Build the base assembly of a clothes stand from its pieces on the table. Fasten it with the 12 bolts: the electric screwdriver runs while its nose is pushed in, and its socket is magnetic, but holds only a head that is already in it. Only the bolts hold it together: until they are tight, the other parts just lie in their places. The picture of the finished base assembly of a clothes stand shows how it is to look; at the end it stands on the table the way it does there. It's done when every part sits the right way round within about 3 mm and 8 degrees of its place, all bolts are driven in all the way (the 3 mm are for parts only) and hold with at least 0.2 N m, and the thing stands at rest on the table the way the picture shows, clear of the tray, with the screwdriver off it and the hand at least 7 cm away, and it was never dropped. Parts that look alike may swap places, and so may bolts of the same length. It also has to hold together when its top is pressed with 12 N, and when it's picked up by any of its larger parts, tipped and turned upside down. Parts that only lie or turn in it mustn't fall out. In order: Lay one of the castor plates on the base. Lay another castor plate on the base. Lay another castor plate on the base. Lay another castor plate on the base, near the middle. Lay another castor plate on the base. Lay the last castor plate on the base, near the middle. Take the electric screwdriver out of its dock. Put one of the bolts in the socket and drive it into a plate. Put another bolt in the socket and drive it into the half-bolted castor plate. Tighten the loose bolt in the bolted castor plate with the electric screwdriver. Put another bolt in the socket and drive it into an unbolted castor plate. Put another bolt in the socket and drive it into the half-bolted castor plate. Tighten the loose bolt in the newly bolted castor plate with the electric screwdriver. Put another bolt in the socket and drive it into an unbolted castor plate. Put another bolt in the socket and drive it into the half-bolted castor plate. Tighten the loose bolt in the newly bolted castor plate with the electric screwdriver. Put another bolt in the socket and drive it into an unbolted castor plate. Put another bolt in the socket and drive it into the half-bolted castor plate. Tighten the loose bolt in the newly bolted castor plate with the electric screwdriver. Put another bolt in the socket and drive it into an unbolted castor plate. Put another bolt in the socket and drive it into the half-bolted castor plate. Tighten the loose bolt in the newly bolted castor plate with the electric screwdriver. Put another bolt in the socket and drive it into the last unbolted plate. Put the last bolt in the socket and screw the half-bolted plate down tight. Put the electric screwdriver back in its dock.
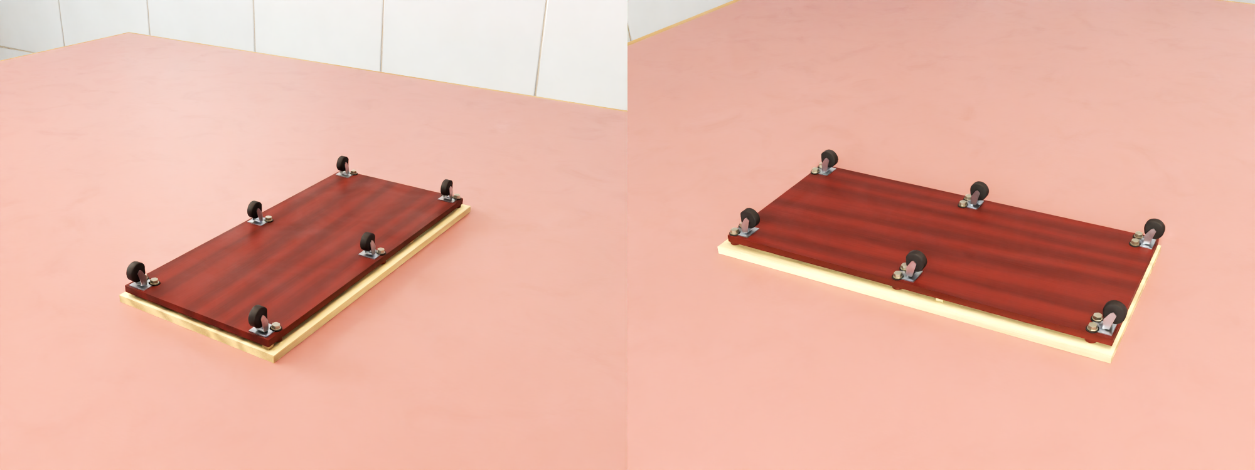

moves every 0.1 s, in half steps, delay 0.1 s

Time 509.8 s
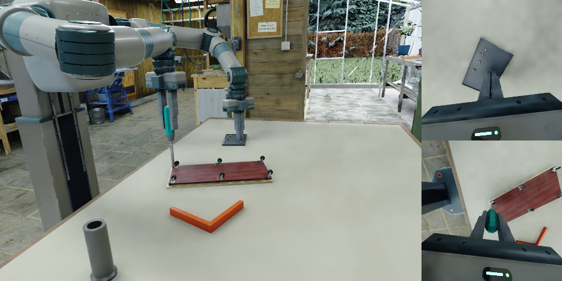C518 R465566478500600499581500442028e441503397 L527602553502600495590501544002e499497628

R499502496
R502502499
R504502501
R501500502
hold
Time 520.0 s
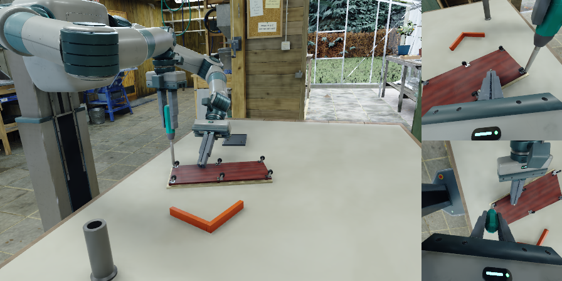C518 R465566480500600500581500442028e443503399 L489597472474561425405500532002e498530603

hold
R496508499
R497508497
R499508498
R499508498
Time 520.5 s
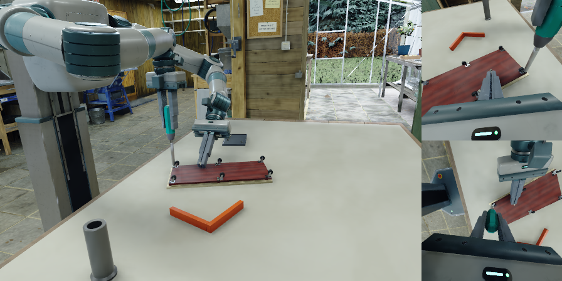C518 R465566480500600499582499442028e443504400 L489597472474561425405500532002e498530603

hold
R498508499
hold
R498508499
R498508499
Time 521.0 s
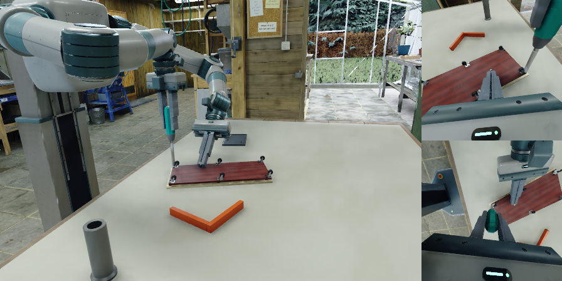C518 R465567480500600500581500442028e443504399 L489597472474561425405500532002e498530603

hold
hold
hold
hold
hold
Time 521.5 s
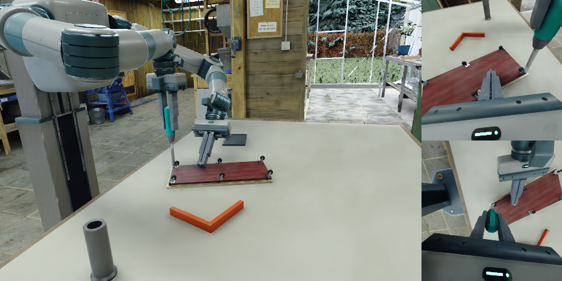C518 R465567480500600500581500442028e443504399 L489597472474561425405500532002e498530603

hold
hold
hold
hold
hold
